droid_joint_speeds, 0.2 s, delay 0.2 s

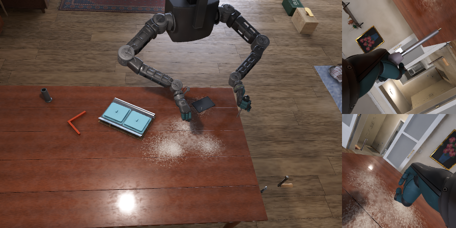R joints 70 62 -93 110 7 -49 86, 619 -260 146, 42 0 -91, 91 0 42, 3, tips 17 34 107, 18 60 108, 7 43 74, -10 41 66. L joints 76 29 -93 89 -14 -54 9, 741 98 278, 86 51 -6, -51 86 4, 0, tips 36 -61 104, 19 -34 73, 5 -33 72, -9 -30 66. Torso joints 413. Base. Camera 1385 -773 1419, -53 28 -80, 36 93 8

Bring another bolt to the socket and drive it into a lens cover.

[0.00, 0.01, 0.00, 0.00, 0.00, 0.00, 0.00, 0.97, 0.000, 0.000, 0.000, 0.000, 0.000, 0.000, 0.000, 0.000, 0.000, 0.000, 0.000, 0.000, 0.00, 0.00, 0.00, 0.00, 0.00, 0.00, 0.00, 1.00, 0.000, 0.000, 0.000, 0.000, 0.000, 0.000, 0.000, 0.000, 0.000, 0.000, 0.000, 0.000, 0.000, 0.000, 0.000, -0.05]
